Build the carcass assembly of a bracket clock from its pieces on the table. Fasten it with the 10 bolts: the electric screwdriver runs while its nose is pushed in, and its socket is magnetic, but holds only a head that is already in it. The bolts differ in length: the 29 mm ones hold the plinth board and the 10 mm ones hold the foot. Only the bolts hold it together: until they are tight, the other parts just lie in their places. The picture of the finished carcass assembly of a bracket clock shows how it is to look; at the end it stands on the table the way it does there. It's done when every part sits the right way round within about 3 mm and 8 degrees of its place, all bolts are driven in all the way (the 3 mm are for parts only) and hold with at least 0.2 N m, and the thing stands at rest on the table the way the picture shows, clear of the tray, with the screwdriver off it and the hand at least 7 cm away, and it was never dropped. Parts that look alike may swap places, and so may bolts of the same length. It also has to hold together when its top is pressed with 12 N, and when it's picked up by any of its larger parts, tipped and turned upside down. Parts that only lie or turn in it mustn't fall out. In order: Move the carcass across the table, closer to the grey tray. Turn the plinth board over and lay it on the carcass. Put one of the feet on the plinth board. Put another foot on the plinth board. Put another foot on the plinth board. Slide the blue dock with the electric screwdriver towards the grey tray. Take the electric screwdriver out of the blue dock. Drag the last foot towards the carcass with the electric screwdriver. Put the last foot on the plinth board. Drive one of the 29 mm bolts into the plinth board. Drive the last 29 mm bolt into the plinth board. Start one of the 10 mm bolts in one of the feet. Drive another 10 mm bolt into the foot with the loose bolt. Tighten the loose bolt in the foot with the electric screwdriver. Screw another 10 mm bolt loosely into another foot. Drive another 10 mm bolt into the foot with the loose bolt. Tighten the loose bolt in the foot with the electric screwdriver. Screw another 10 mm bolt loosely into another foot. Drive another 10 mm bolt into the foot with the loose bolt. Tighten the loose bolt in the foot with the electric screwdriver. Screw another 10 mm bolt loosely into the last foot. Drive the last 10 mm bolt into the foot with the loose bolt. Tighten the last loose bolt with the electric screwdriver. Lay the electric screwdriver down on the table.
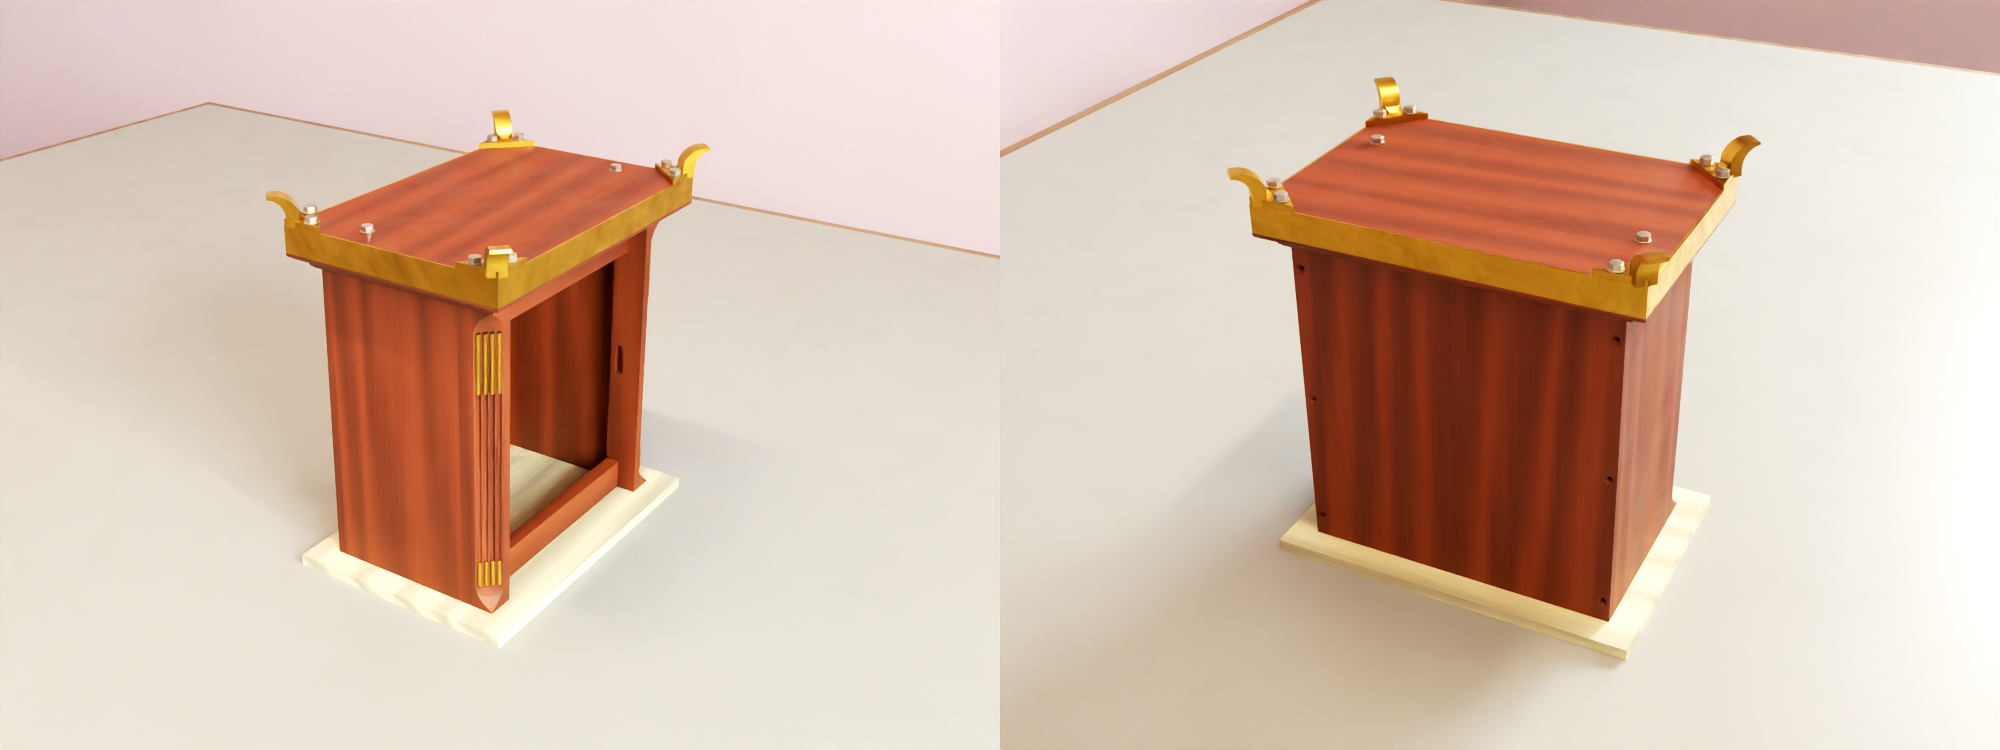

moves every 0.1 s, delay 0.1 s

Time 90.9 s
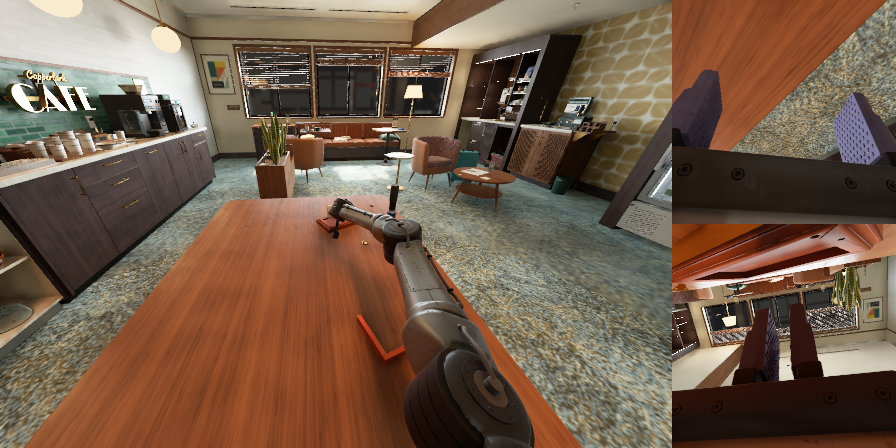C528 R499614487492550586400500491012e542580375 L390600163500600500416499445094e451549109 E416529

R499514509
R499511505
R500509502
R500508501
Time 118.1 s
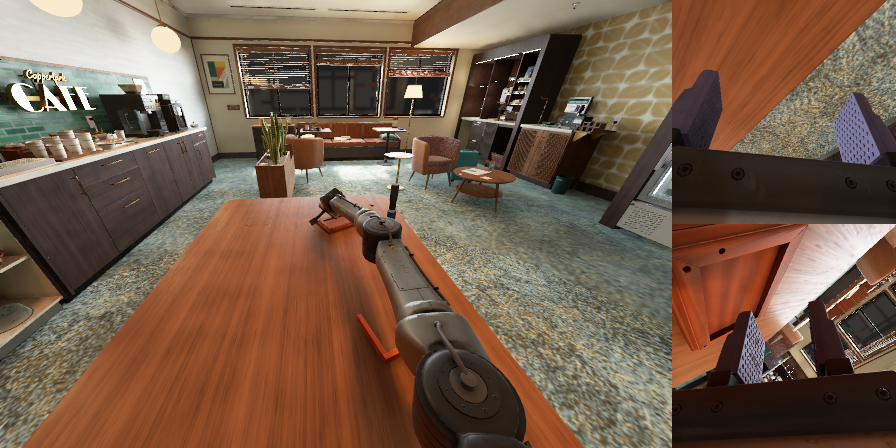C528 R492613485493565575420451535035e528579375 L390599163500600500416500445094e451549109 E416529

R500514500
R500512500
R500509500
R500506500
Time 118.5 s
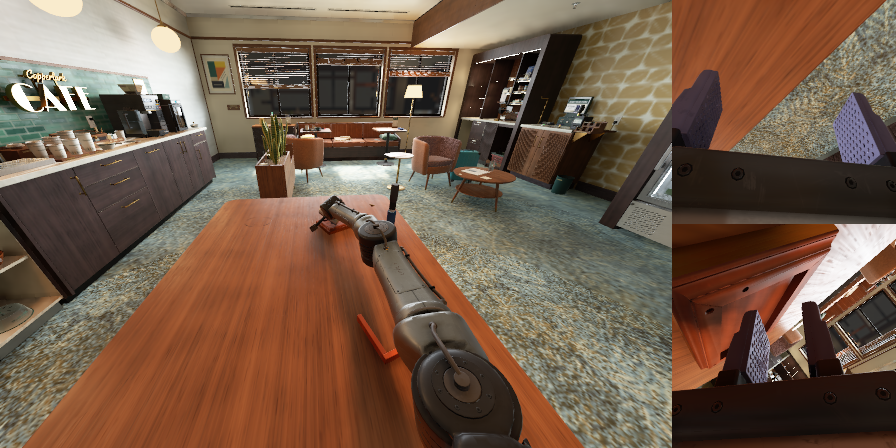C528 R492620486494564576420451535030e526582375 L390599163499600500416499445094e451549109 E416529

R500504500
R500504500
hold
hold
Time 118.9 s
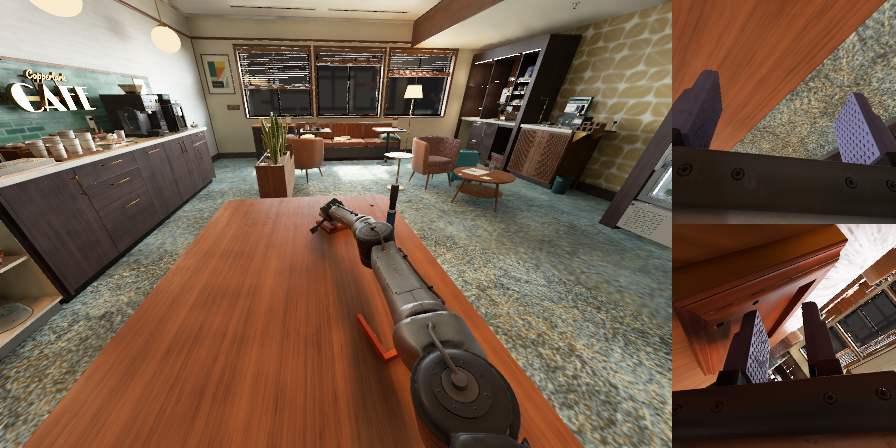C528 R492622486494565576420451535030e525583375 L390599163500600500416499445094e451549109 E416529

hold
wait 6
R499502499
R499502497
R498503494499499500500
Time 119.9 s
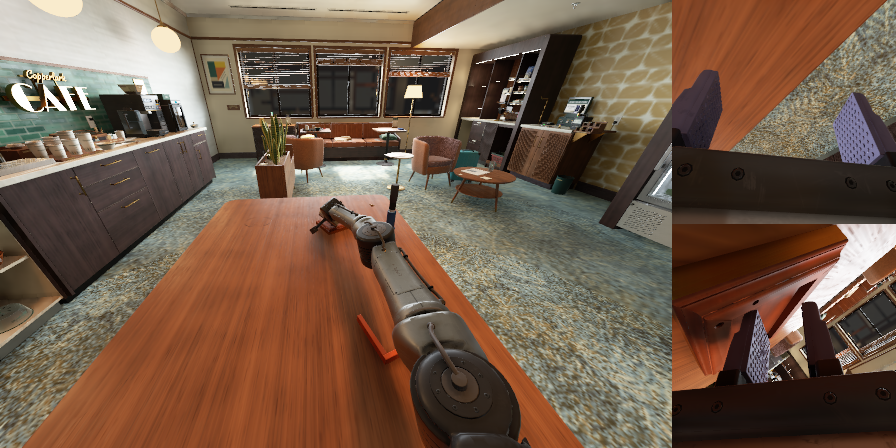C528 R492622485494565576420451535030e525582375 L390599163500600500416500445094e451549109 E416529

R497503491
R497503489498500500500
R496504488
R495504488498500501500
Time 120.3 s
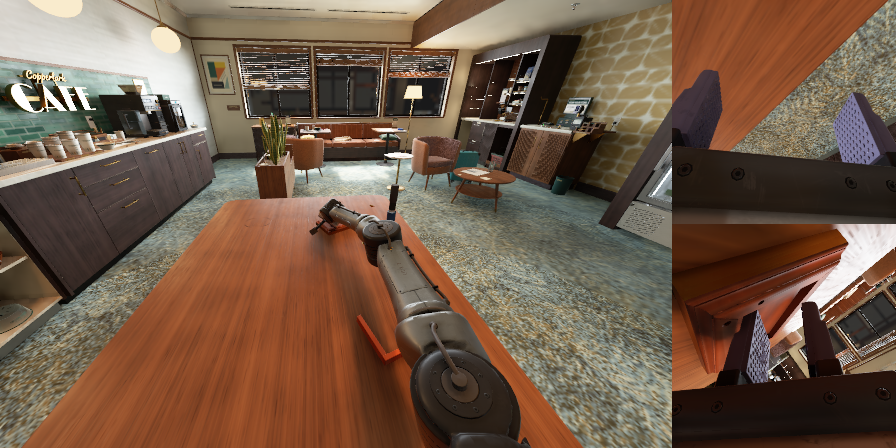C528 R492622483494565576419452535030e530581375 L390599164500600500416500445094e451549109 E416529

R495504487497500500500
R494504485496500500500
R495504483
R495504481496500501500
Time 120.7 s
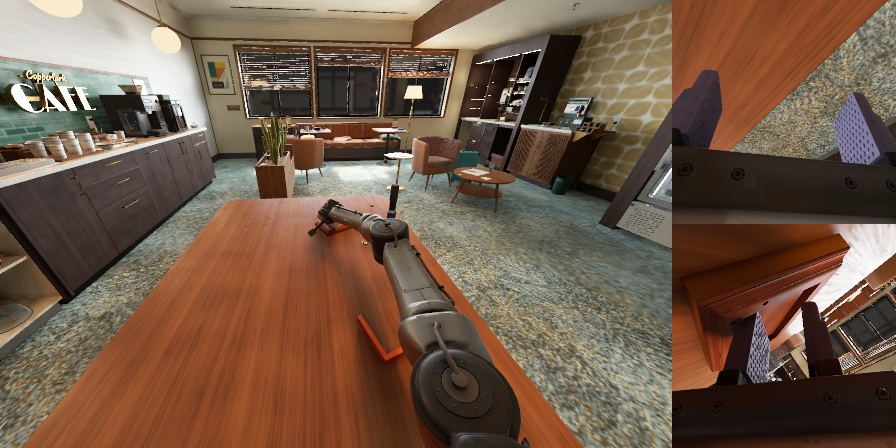C528 R490622479494567574419453536030e534580375 L390599164500600500416500445094e451549109 E416529

R495504480496500500500
R493504480496500500500
R493504480496500500500
R493504480496500500500
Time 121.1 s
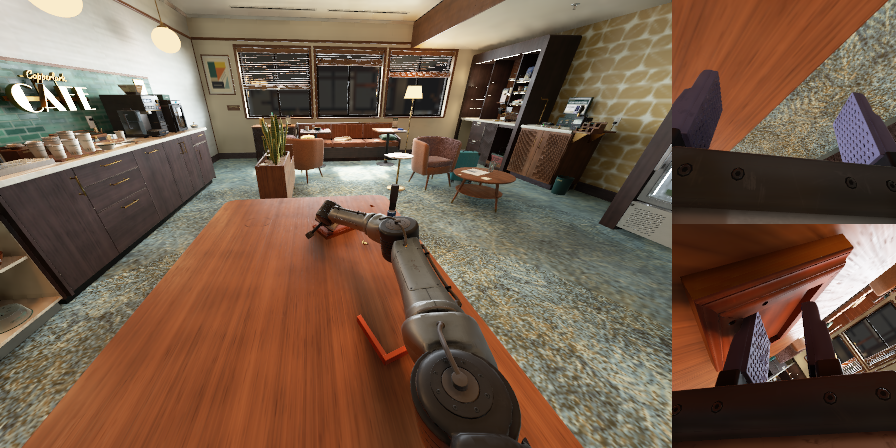C528 R488622473494570571419455538030e540578375 L390599164500600500416500445094e451549109 E416529

R494504480496500500500
R494504481496500500500
R495504482
R495503485497500501500
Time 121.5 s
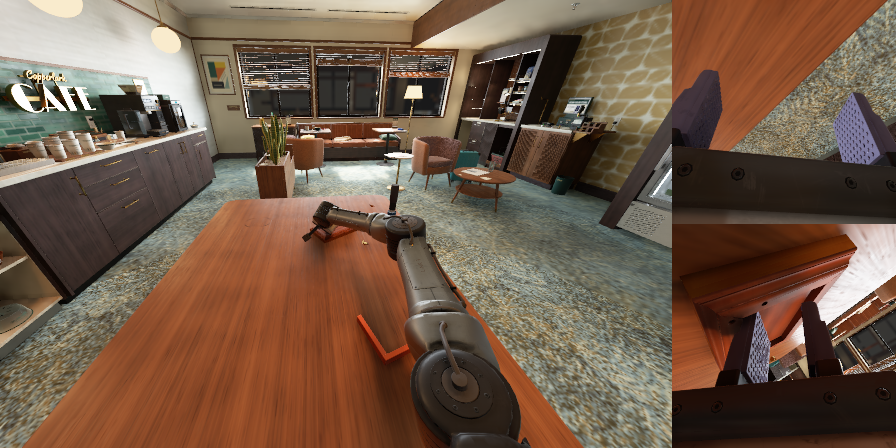C528 R486623466495573568419457540030e544577374 L390599164500600500416500445094e451549109 E416529

R497503490
hold
hold
hold
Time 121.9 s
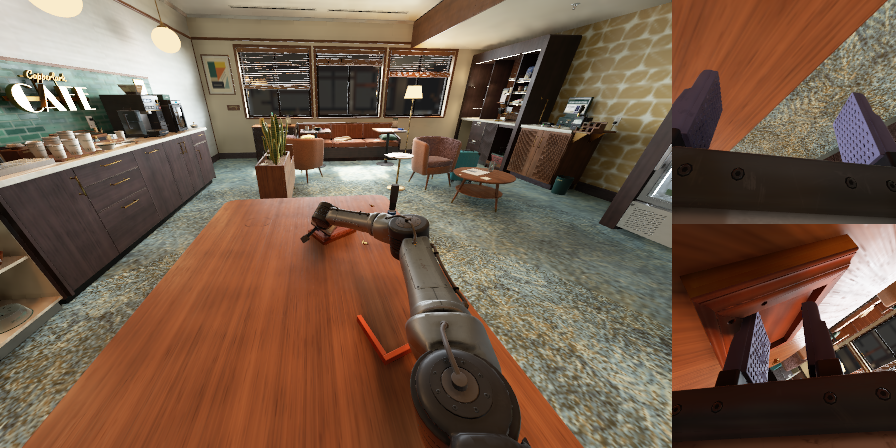C528 R486623463494574567419457541030e546577374 L390599164500600500416500445094e451549109 E416529

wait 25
R498503496
R497503491498500500500
R495504486
R494504480497500500500
R492504475495500500500
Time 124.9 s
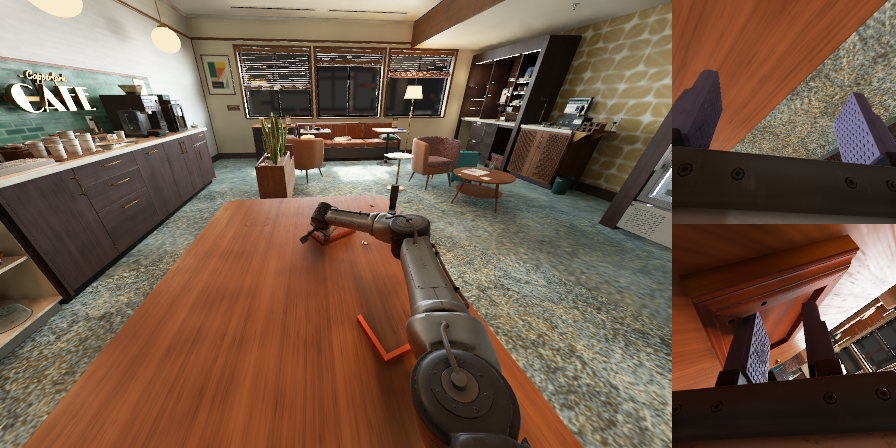C528 R485623460494575566419458541030e546576374 L390599164500600500416500445094e451549109 E416529

R492504472494500499500
R492504470494500499500e507502499
R491504470495500500500
R491504469495500500500
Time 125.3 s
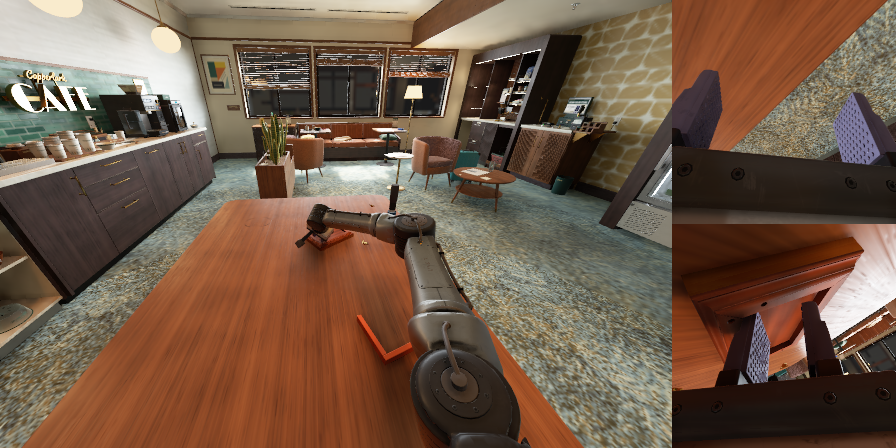C528 R482623450495579561419462544030e549576374 L390599164499600500416500445094e451548109 E416529

R492504470494500500500
R492504470494500500500
R491504470494500500500
R491504470495500500500
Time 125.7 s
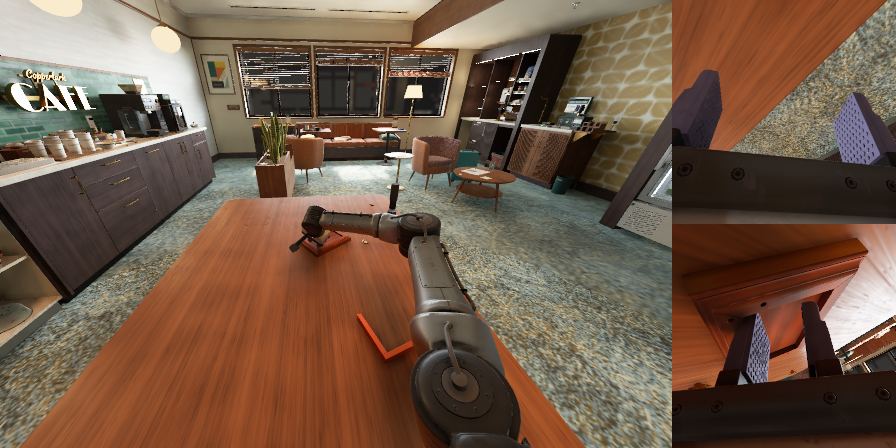C528 R479623439496583555419465547030e552575373 L390598164499600500416500445094e451548109 E416529

R491504470496500500500
R491504469
R491504469498500500500
R492504470
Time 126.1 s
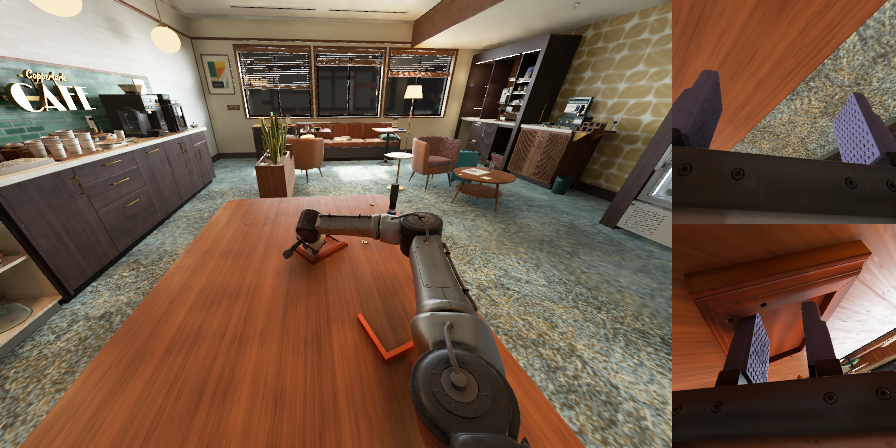C528 R475623427496586551419467548030e552574373 L390598164500600500416500445094e451548109 E416529

R492504470
R492504469
R492504469
R491504469498500501500
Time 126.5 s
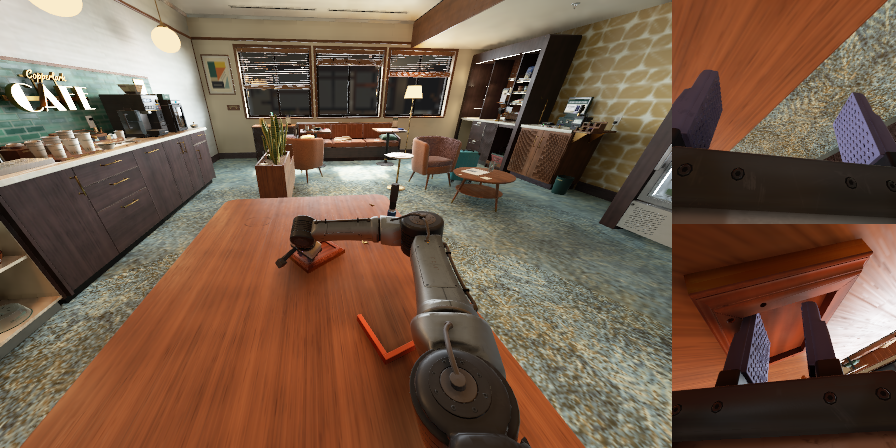C528 R472623416496586551419468548030e553574373 L390598164500600500416500445094e451548109 E416529

R491504469
R492504469
R492504469
R492504469
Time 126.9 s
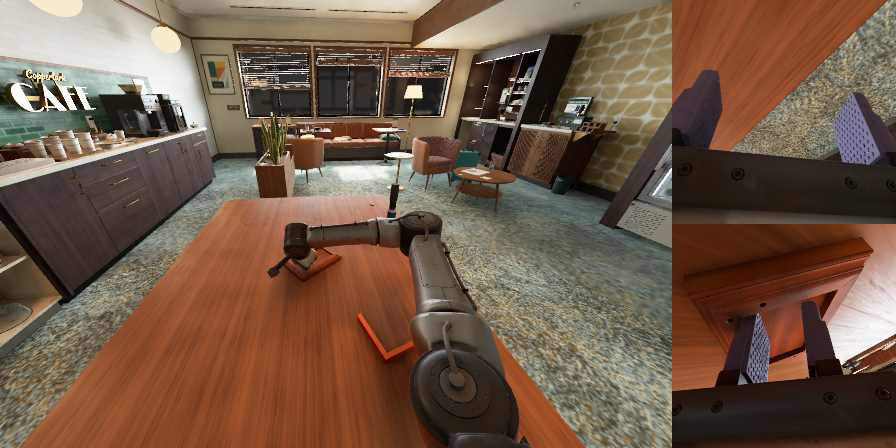C528 R469623405496586550419468549030e552574373 L390598164500600500416500445094e451548109 E416529

R492504469
R492504469
R492503469
R492503469
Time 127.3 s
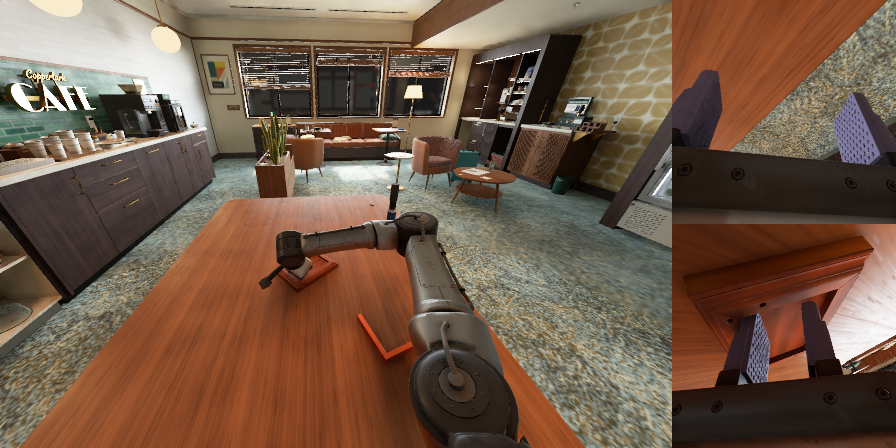C528 R466623394496586550419468549030e549574374 L390598164500600500416500445094e451548109 E416529

R491503468
R491503469
R492503469
R492503470
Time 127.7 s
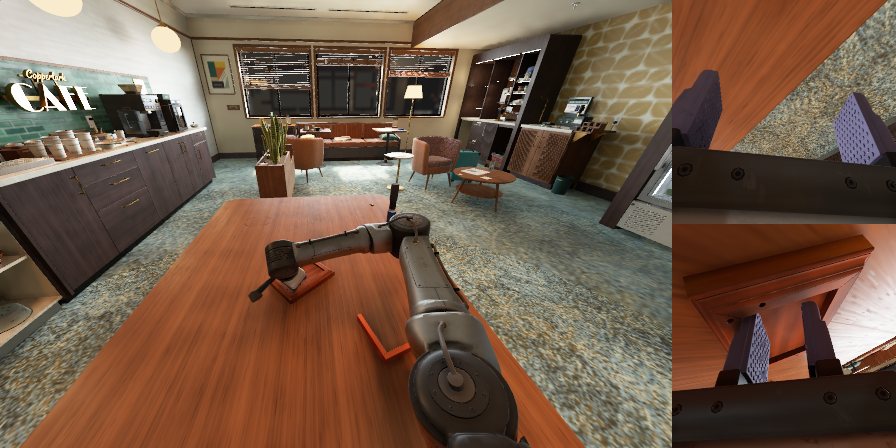C528 R463623382496586550419468549030e544576374 L390598164500600500416500445094e451548109 E416529

R492504471
R493504473
R494504476
R495504480e489500500
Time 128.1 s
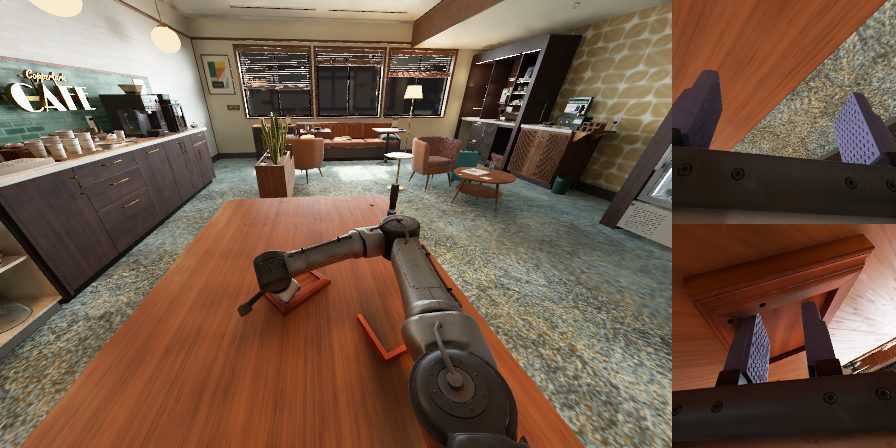C528 R460623372496586550419468549030e539578375 L390598164500600500416500445094e451548109 E416529

R497504487
hold
hold
hold
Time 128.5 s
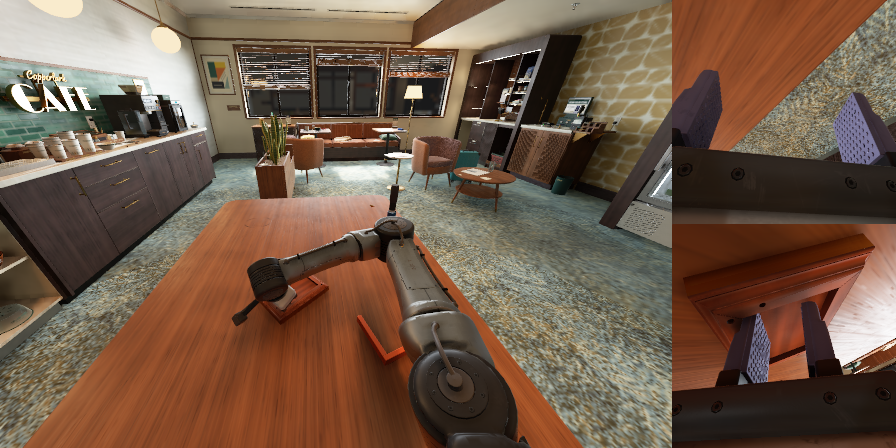C528 R459624367496586550419468549029e536579375 L390599164500600500416500445094e451549109 E416529

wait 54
R500500497
R500494499
R500484500
R500473501500500500500
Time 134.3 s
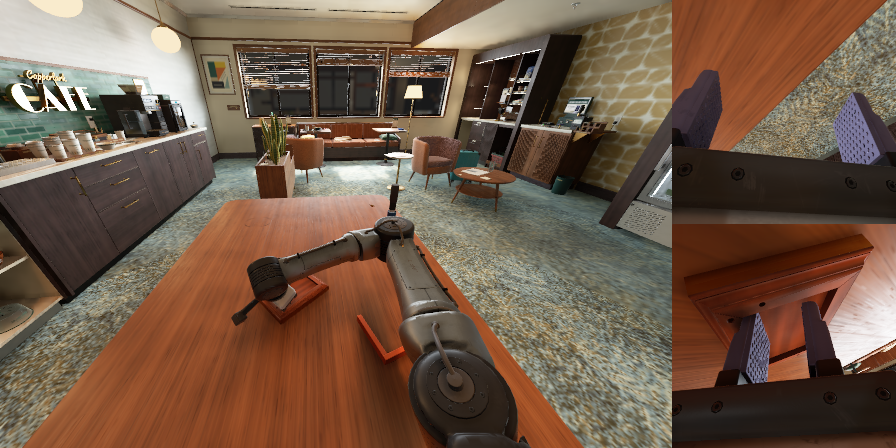C528 R459623367496587550419468549030e536578375 L390599163500600500416500445094e451549109 E416529

R505472506500498499515
R513478516499496498500
R523487527498495497500
R530495536497493495500
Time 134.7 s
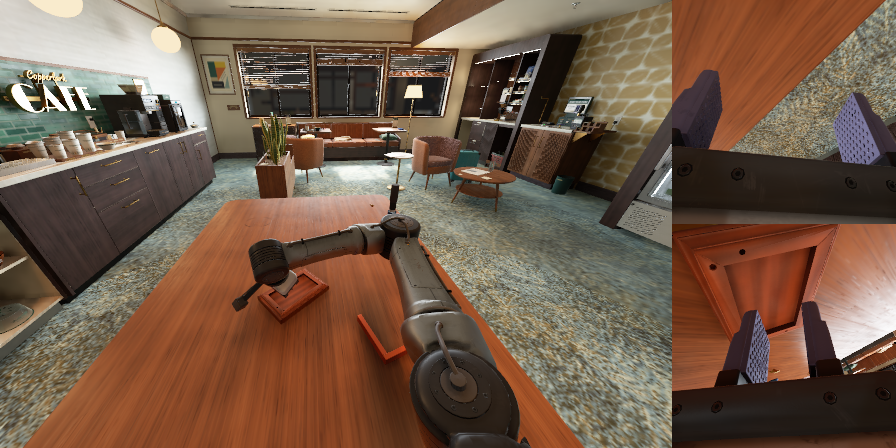C528 R461613370495587549417469547030e540576375 L390599163499600500416499445094e452549109 E416529

R534500541497492495500
R534501543497492495500
R534501542497492496500e538492490
R534501541497492496500
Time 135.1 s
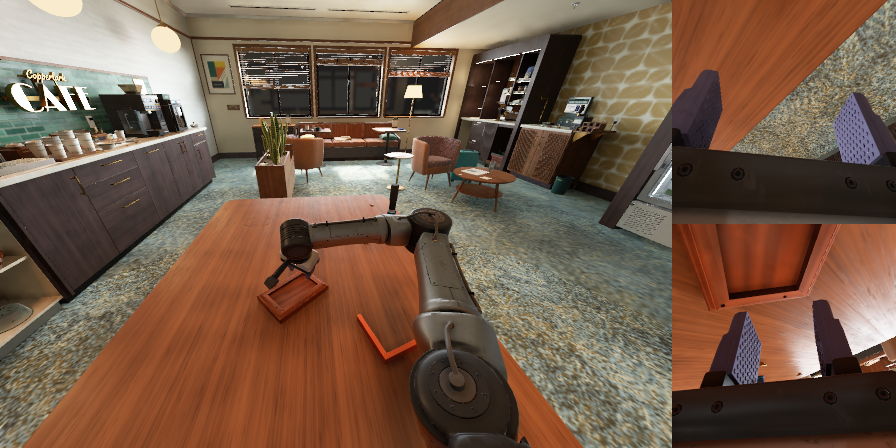C528 R475612387497590544410477538045e557571372 L390599163500600500416500445094e451549109 E416529

R534501541497491496500
R534502541498491495500
R534501541498491495500
R534501541497492496500
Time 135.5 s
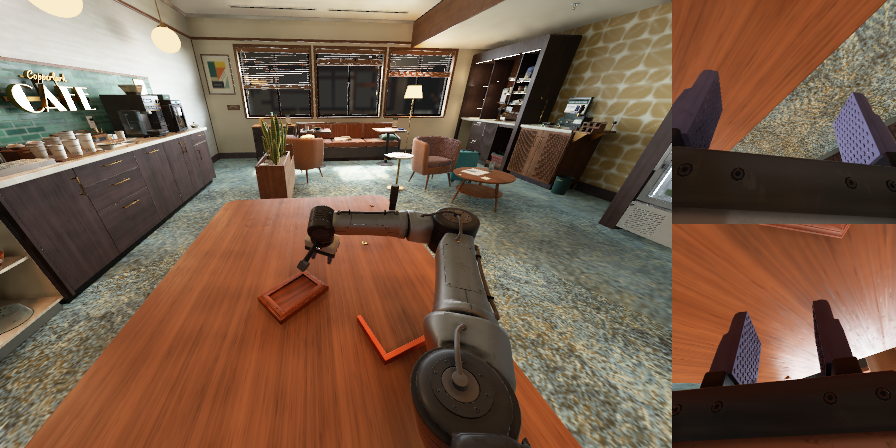C528 R489613404497592540405485527045e570569368 L390600163500600500416500445094e451549109 E416529

R534500542497492496500e513500494
R533500541497491496500
R533500541497491496500
R534501542497491496500
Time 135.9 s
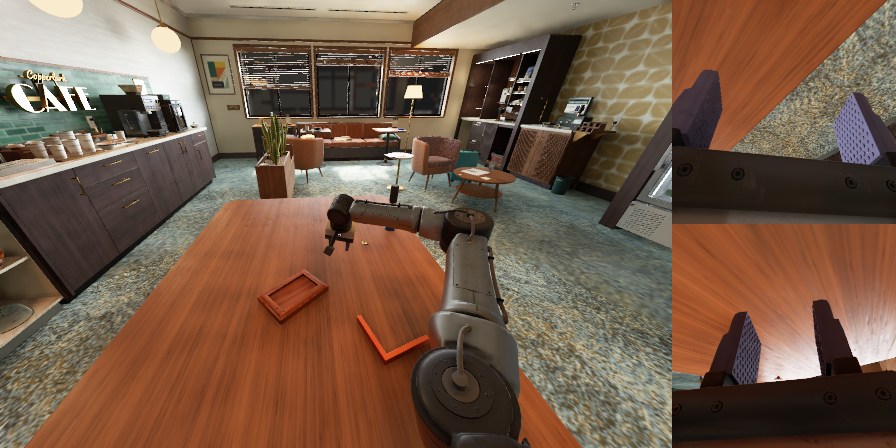C528 R504614422498594535402492516045e575568365 L390600163500600500416500445094e451549109 E416529

R534501542497491497500
R533501541497491497500e494505503
R530502539498492497500
R525504535498493497500
